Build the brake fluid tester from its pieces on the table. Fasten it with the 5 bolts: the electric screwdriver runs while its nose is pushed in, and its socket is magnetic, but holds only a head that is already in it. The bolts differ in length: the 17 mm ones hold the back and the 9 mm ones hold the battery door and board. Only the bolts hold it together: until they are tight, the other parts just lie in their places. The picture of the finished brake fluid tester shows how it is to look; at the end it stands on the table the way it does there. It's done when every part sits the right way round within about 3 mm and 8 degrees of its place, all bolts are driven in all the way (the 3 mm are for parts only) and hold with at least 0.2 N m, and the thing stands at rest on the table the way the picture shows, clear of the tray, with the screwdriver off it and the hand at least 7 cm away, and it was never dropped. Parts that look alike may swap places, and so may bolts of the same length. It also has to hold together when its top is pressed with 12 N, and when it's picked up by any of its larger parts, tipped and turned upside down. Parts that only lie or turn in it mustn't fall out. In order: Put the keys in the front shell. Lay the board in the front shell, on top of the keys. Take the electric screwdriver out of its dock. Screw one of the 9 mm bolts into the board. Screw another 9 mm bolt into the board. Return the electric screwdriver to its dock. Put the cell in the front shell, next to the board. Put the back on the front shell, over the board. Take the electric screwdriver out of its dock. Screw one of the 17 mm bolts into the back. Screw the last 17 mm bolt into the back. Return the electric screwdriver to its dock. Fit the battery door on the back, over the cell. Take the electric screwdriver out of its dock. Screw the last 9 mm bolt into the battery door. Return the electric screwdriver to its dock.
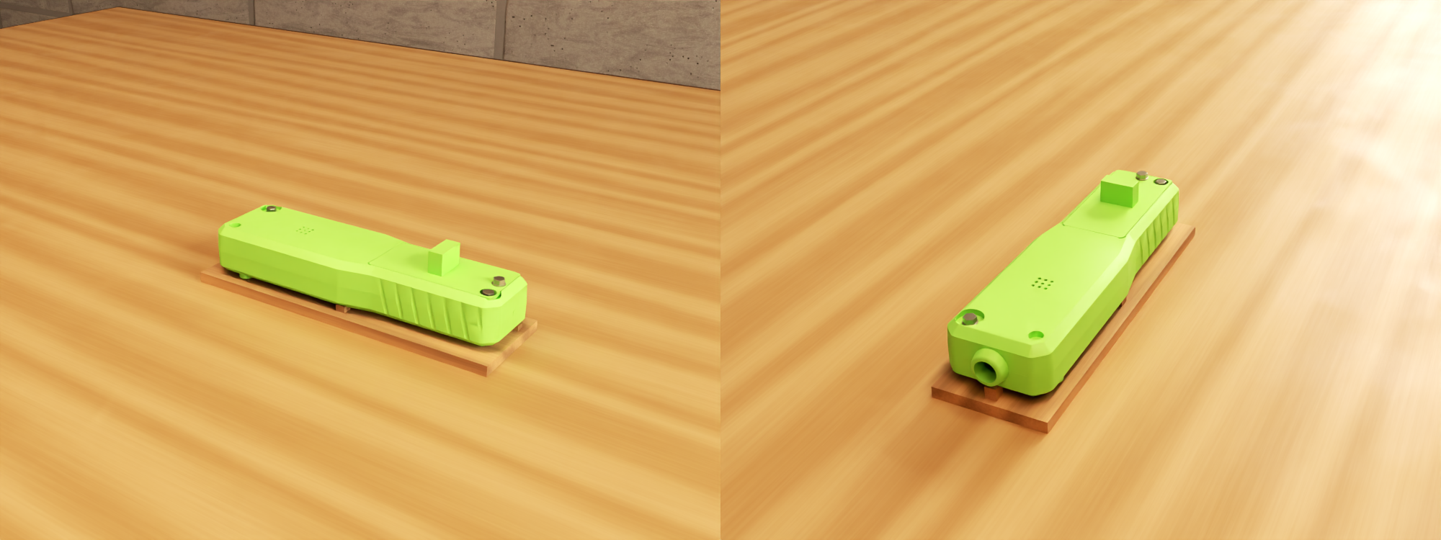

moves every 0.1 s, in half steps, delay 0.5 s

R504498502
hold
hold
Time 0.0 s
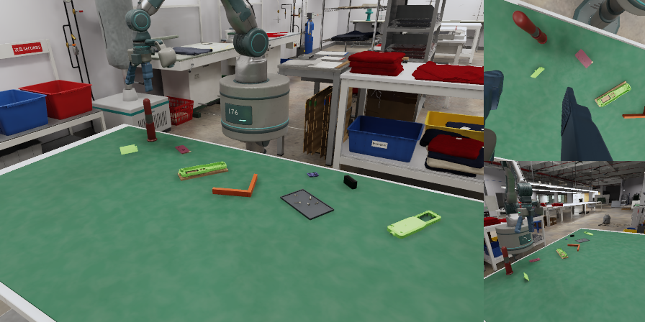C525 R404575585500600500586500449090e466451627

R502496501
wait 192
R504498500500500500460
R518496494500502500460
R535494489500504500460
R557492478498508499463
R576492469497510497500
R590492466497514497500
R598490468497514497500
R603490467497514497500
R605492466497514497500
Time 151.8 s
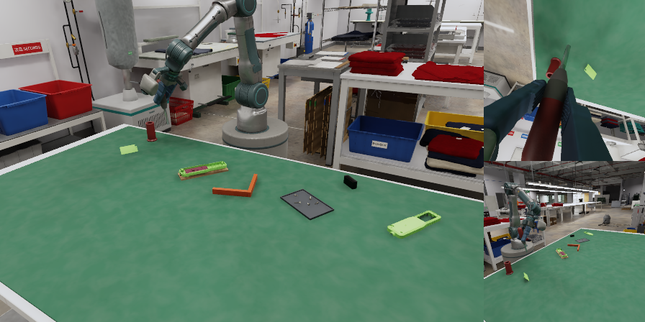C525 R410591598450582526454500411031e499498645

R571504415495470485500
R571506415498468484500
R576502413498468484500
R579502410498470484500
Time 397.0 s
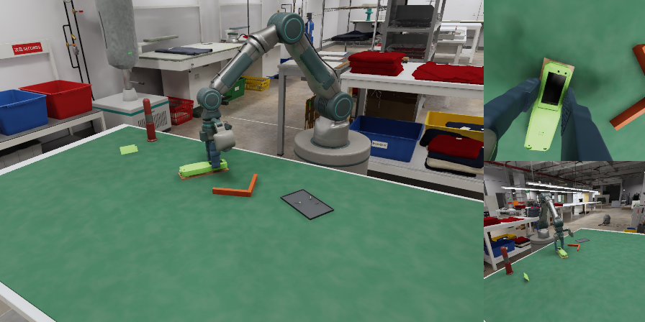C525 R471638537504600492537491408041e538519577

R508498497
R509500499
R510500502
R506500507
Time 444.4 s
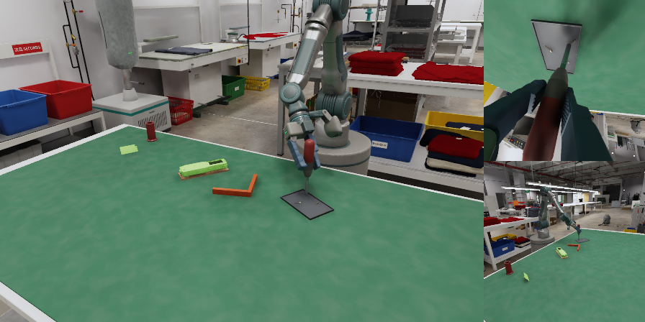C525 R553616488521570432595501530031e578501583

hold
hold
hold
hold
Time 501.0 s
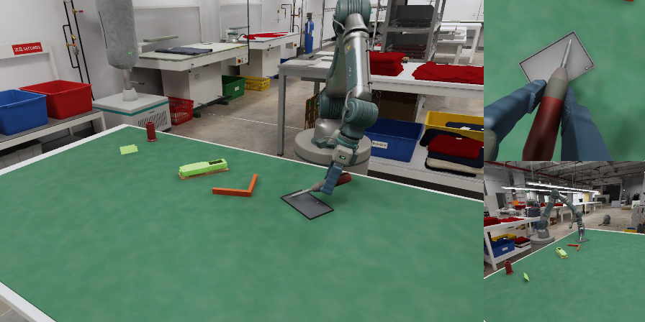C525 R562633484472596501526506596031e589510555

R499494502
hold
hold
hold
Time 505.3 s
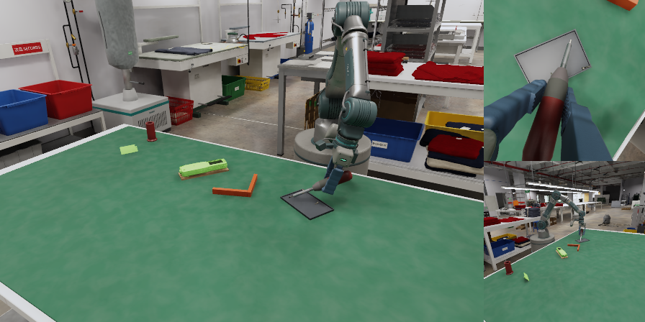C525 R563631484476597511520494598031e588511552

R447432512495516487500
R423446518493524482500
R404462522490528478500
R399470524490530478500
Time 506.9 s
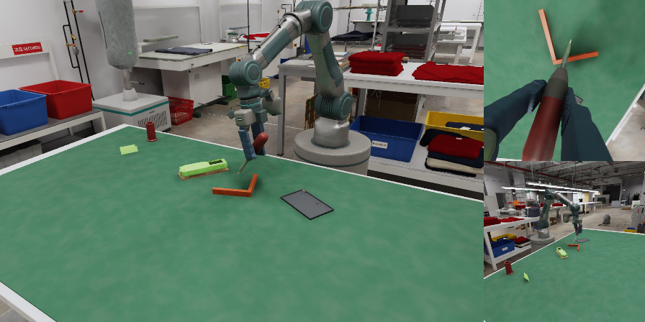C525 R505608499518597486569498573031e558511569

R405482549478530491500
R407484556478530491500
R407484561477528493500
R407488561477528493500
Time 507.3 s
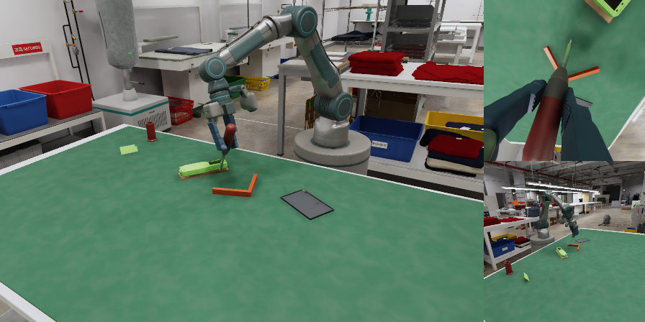C525 R485605508524592470581498558031e546515575

R411490558478528495500
R417492558478528495500
R428494552481524499500
R441496542483520499500
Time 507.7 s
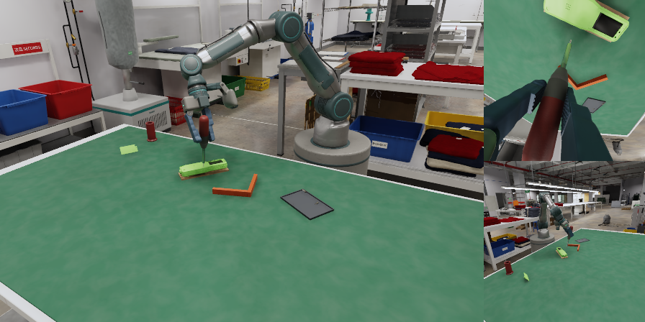C525 R465603519522584451591499541031e535519583

R458496528487514499500
R473496517492510499500
R487496510
R496496505499502502500
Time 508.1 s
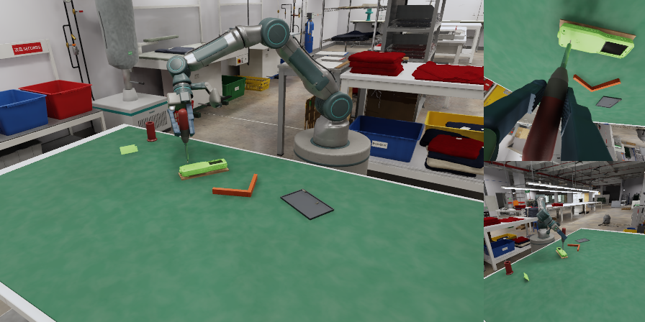C525 R448602531515575436597500523031e527525591

R501496503
hold
hold
hold
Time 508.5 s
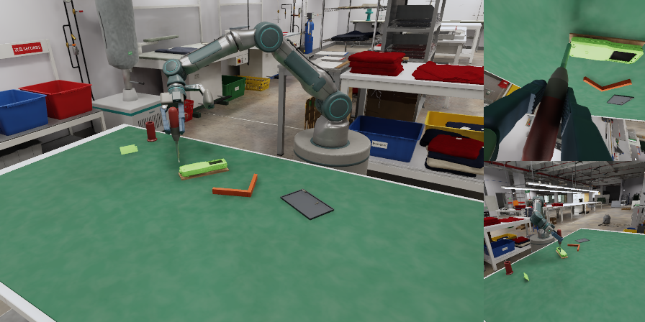C525 R441602535511570430599501516031e523527594

hold
hold
hold
hold
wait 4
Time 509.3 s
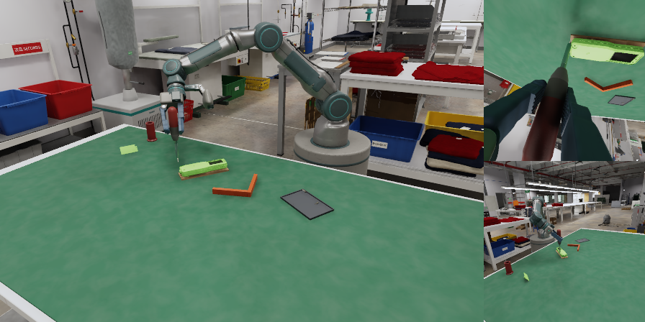C525 R440602535510571430599501515031e523527594

hold
hold
hold
hold
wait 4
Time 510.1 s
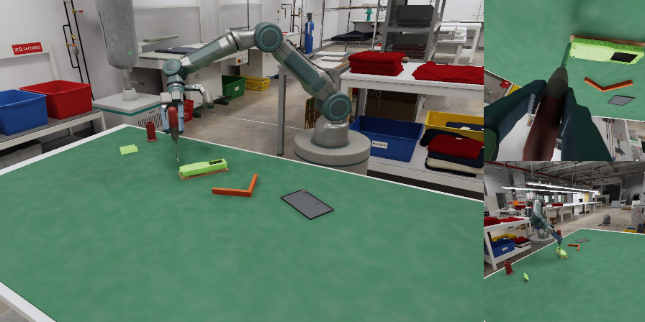C525 R440602535510571430599501516031e523527594

hold
hold
hold
hold
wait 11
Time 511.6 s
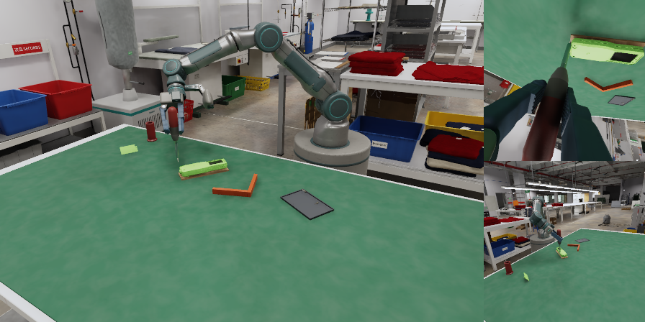C525 R440602535510571430599501516031e523527594

R509496495
R518498488
R523500481
R524502480
R517504485
R510504491
hold
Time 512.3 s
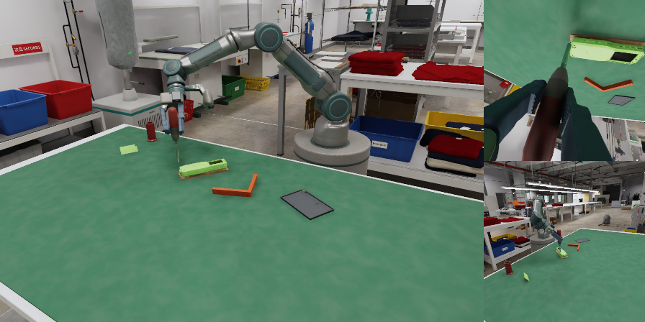C525 R442602534510570430599501515031e524527594

R503498499
hold
R504496502
hold
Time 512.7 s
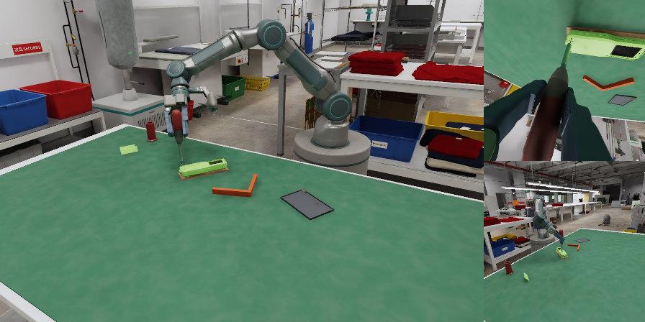C525 R445604531510571430599501516031e526525592

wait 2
R502498501
R502500501
R504502502499500502500
R504500502
R504500502
R504500502
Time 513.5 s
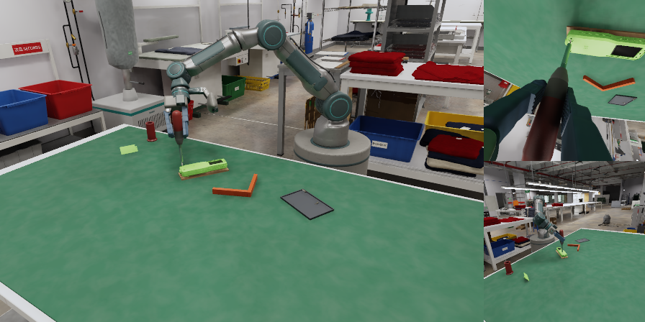C525 R445604530510571430599501516031e526525592

R504504502
R502504501
R502504501
R502502501
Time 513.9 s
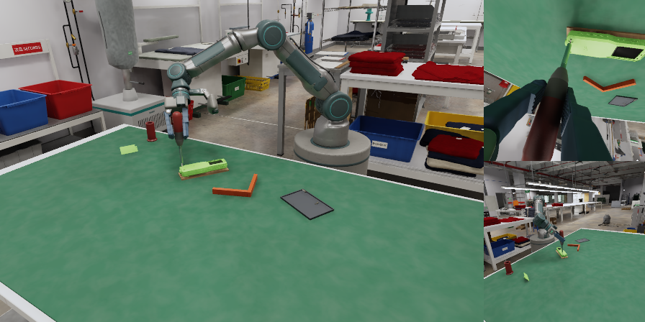C525 R445605530510570430599502515031e526525592

R502502501
hold
R502500501
R504500502
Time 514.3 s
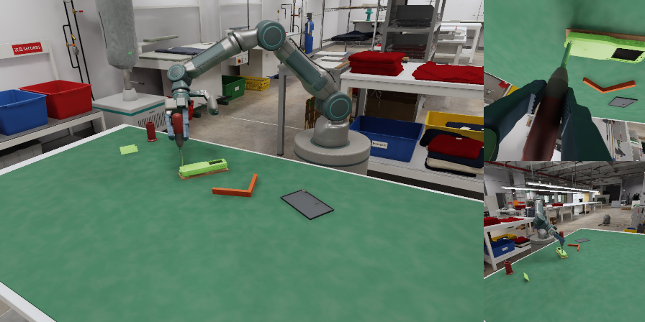C525 R445607530510570430599501516031e525526592

R504500502
R502496501
hold
hold
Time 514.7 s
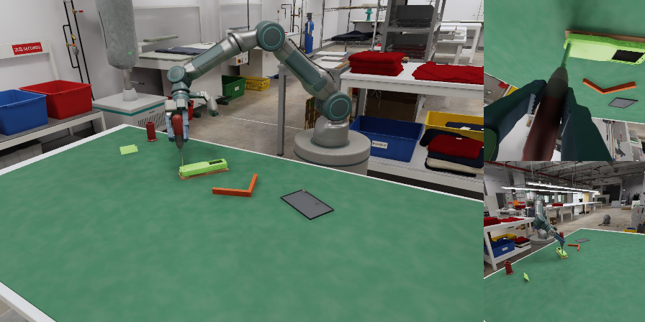C525 R445608530510571430599501516031e525526592

hold
hold
hold
hold
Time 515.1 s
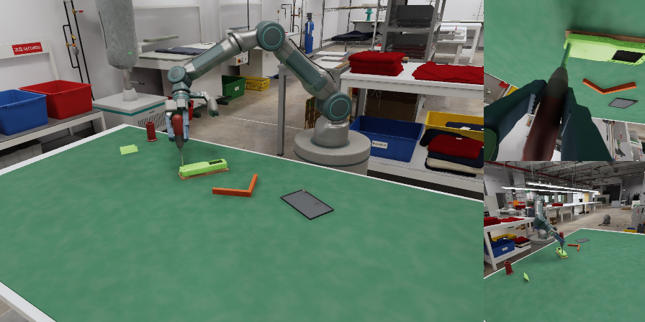C525 R445608530510570430599501516031e525526592

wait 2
R504500500
R504506500
R507510499
R507514499
R507514499
R507514499
R507514499
R505516498
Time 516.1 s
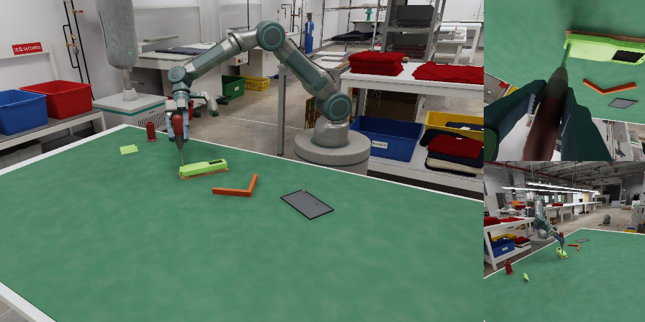C525 R445608530509570430599502515031e525526592

R505522498
hold
hold
hold
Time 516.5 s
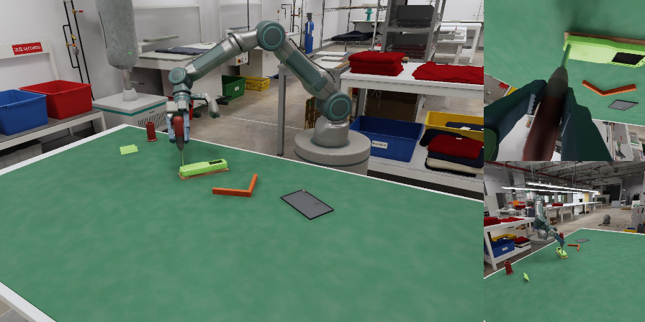C525 R445609530510571430599502516031e525526592

hold
hold
hold
hold
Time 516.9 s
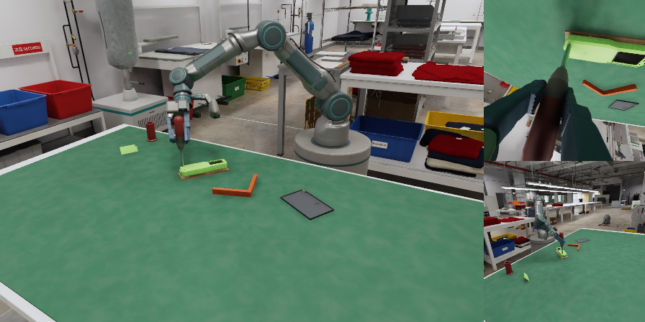C525 R445609530509571430599503515031e525526592

R505520498
hold
R505520498
hold
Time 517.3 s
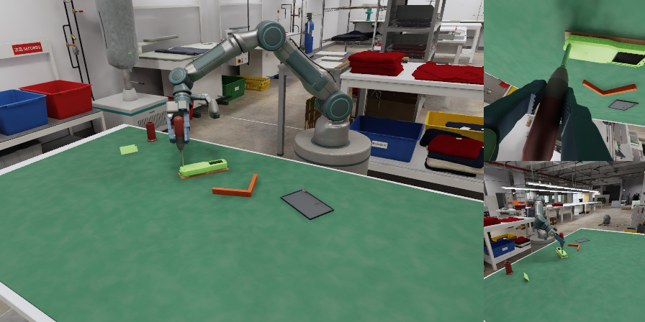C525 R445609530509570430599503515031e525526592

R505520498
hold
R506520496
hold
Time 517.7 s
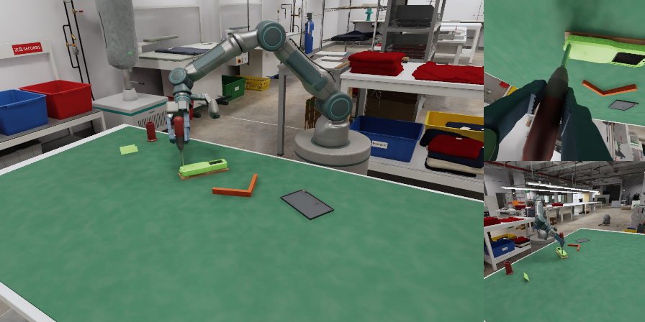C525 R445609530509570430599503515031e525526592

hold
R505520498
hold
R505520498
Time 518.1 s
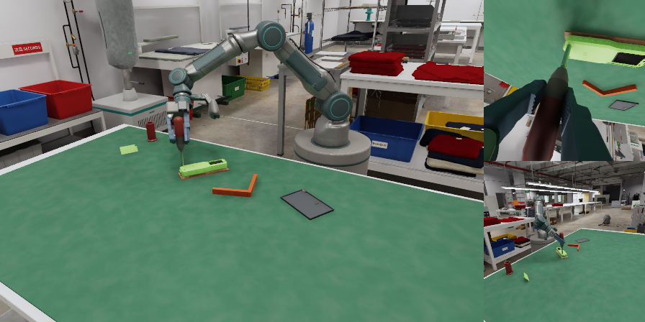C525 R445610530509570430599503515031e525526592

hold
hold
R506520496
hold
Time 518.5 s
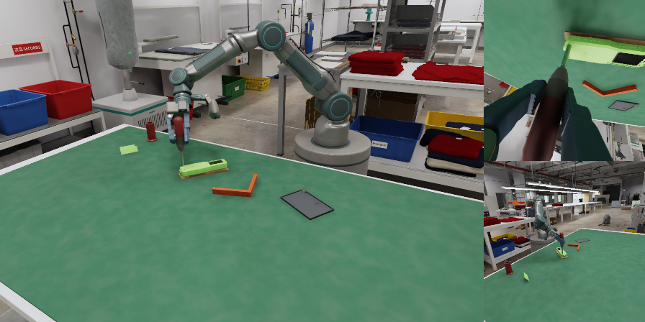C525 R445610530509571430599503515031e525526592

hold
R505520498
hold
R505520498
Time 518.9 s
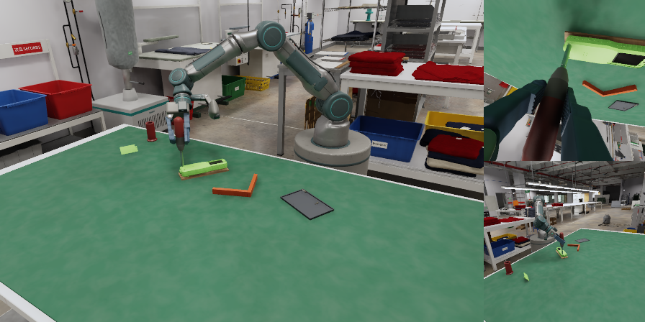C525 R445610530509571430599503515031e525526592

hold
R508520497
hold
hold
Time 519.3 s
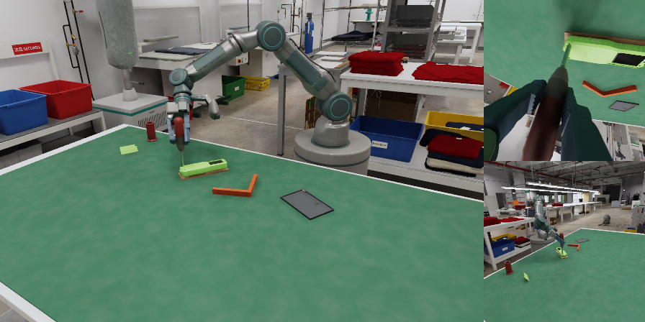C525 R445610530509571430599503515031e525526592

R505520498
hold
hold
R506520496
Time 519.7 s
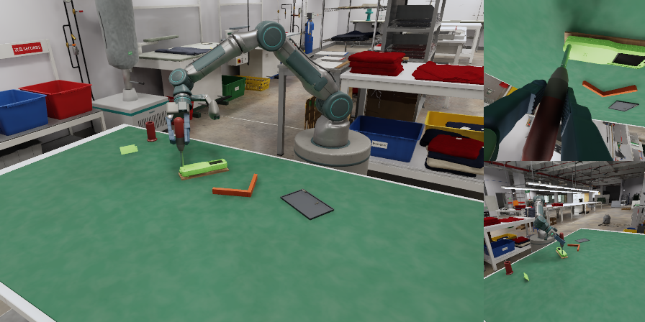C525 R446610530508571430599504515031e525526592

hold
R508520497
hold
hold
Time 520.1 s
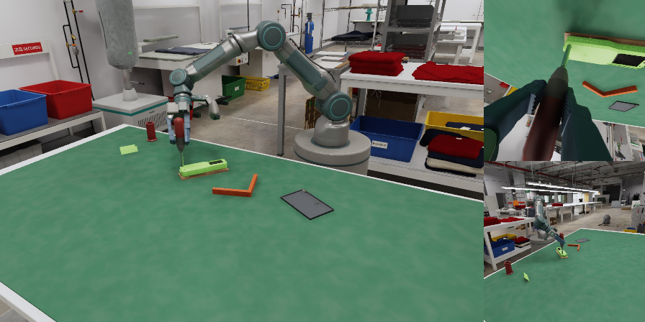C525 R445610530509571430599503515031e525526592

R506520496
hold
hold
hold
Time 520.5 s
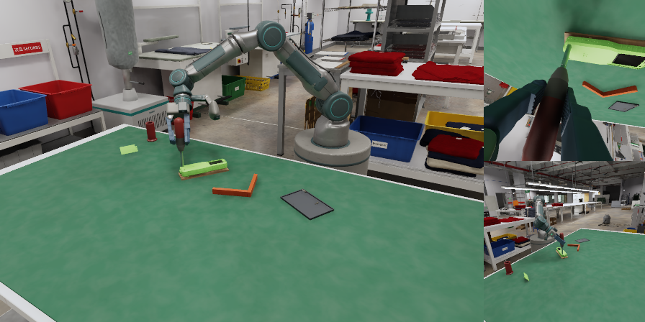C525 R446611530508571430599504515031e525526592

hold
hold
hold
hold
